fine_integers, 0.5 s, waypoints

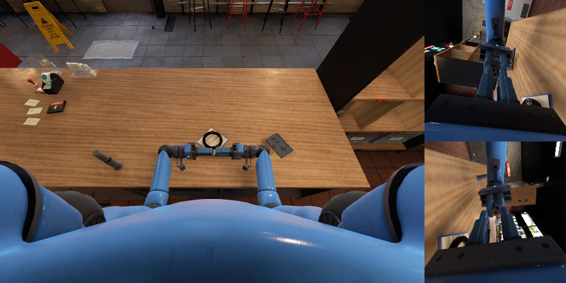R 410 -27 139, 0 100 0, 0 0 100, 25. L 409 11 140, 0 -100 0, 0 0 -100, 13. Base. Head 0 62. Camera 95 0 846, 47 0 -88, 0 -100 0
40999,-2726,13895,-13,22224,22133,2526,40940,1125,13973,3,22169,-22222,1336,0,0,0,7,10831

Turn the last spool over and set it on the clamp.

40960,-1551,13943,-14,22220,22133,2523,40940,1125,13974,1,22169,-22222,950,0,-10,-1,18,10848
